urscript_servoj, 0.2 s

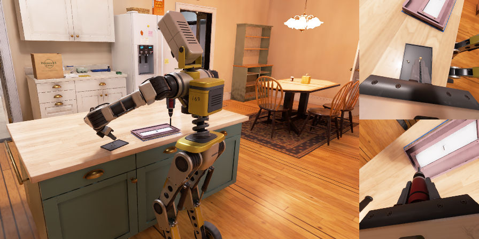R joints 75 62 -79 108 -97 90 -104, 417 -283 173, 0 0 -100, 50 87 0, 35. L joints 50 49 -69 77 -69 61 -81, 470 186 52, 0 -67 -74, -100 0 0, 2. Torso joints 426. Base. Camera -730 1027 620, 60 -74 -30, -77 -63 2
servoj([1.3096, 1.0819, -1.3747, 1.8932, -1.6958, 1.5756, -1.8236]) # right
rq_move(175) # right
servoj([0.8774, 0.8528, -1.2114, 1.3445, -1.2017, 1.0562, -1.4123]) # left
rq_move(251) # left
set_torso([0.426])
set_base([0.000, 0.000, 0.0000])

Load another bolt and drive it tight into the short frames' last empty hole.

servoj([1.3101, 1.0768, -1.3751, 1.8949, -1.6978, 1.5756, -1.8165]) # right
rq_move(255) # right
rq_move(254) # left
set_base([0.000, 0.000, -0.0004])
